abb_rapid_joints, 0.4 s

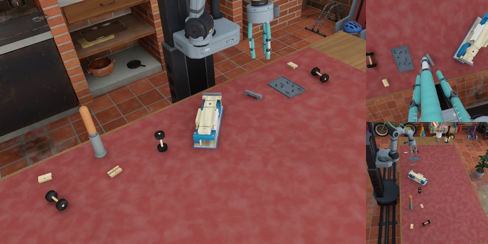R joints 29 -66 0 118 -26 67 -9, 447 65 210, 15 -3 -99, 50 -86 10, 56. Torso joints 676. Base. Camera 1423 -749 906, -72 31 -63, 48 87 -13
MoveAbsJ [29.4,-65.7,-0.1,118.0,-26.0,66.6,-8.6], vmax, fine, tool0;
g_MoveTo 55.7;
Set_torso [676.0];
Set_base [0.0,0.0,0.0];

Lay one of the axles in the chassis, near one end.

MoveAbsJ [19.6,-67.1,9.8,116.1,-27.0,57.5,3.1], vmax, fine, tool0;
g_MoveTo 45.9;
